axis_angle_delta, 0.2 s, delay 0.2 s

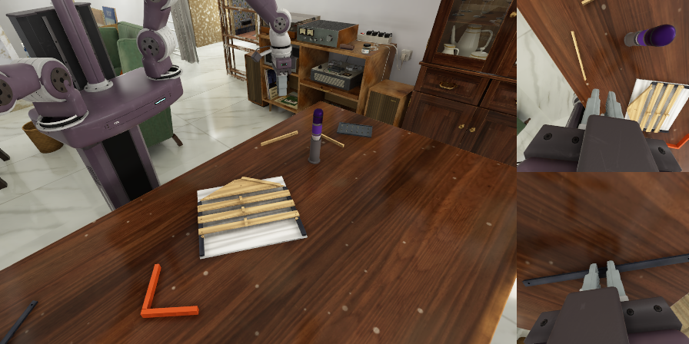R 288 -646 780, 0 0 -100, 42 -91 0, 17. L 446 368 1026, 2 0 -100, 65 -76 1, 15. Base. Camera 903 -468 1423, -45 64 -63, 84 54 -5

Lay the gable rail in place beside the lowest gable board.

right position: 3.4 2.7 4.8; rotation: -0.06 -0.02 -1.00 4.6; gripper: 0.0
left position: 0.0 0.0 0.0; rotation: -0.61 0.79 0.08 0.1
base: 0.0 0.0 0.0
